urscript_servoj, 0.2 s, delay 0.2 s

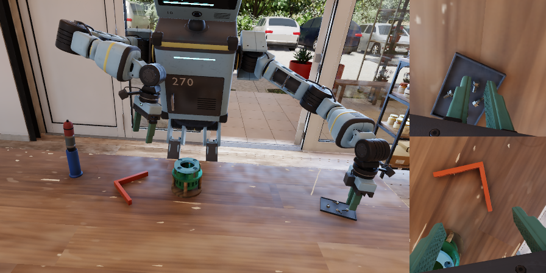R joints 130 31 -112 114 -89 83 -49, 450 -155 200, 10 -19 -98, -77 -64 5, 88. L joints 84 49 -61 42 73 -80 -109, 557 572 38, 0 0 -100, 99 -15 0, 19. Torso joints 438. Base. Camera 1282 64 609, -90 0 -44, -3 100 5
servoj([2.2749, 0.5403, -1.9512, 1.9894, -1.5525, 1.4413, -0.8635]) # right
rq_move(50) # right
servoj([1.4580, 0.8608, -1.0651, 0.7324, 1.2775, -1.3919, -1.9068]) # left
rq_move(211) # left
set_torso([0.438])
set_base([0.000, 0.000, 0.0000])

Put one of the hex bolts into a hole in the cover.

servoj([2.4433, 0.7696, -2.0342, 2.1711, -1.6042, 1.5580, -0.8253]) # right
rq_move(69) # right
servoj([1.4708, 0.8829, -1.0596, 0.7733, 1.2782, -1.4074, -1.8897]) # left
set_torso([0.431])
set_base([0.000, 0.000, -0.0001])
